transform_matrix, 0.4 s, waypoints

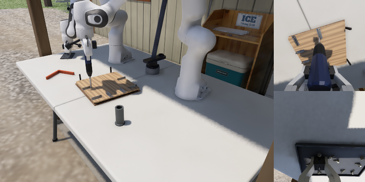R 296 -742 15, 0 0 -100, 55 83 0, 1. L 473 -26 217, 0 -1 -100, -37 -93 1, 33. Camera 945 966 587, -56 -67 -48, -77 64 0
right matrix: -0.833 0.554 0.003 0.296 0.554 0.833 0.003 -0.742 -0.001 0.004 -1.000 0.015; gripper: 0.001
left matrix: 0.929 -0.370 0.003 0.473 -0.370 -0.929 -0.010 -0.026 0.007 0.008 -1.000 0.217; gripper: 0.033

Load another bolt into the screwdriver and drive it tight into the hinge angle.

right matrix: -0.833 0.554 0.003 0.296 0.554 0.833 0.003 -0.742 -0.001 0.005 -1.000 0.015; gripper: 0.000
left matrix: 0.929 -0.370 0.004 0.471 -0.370 -0.929 -0.010 -0.026 0.007 0.008 -1.000 0.213; gripper: 0.000
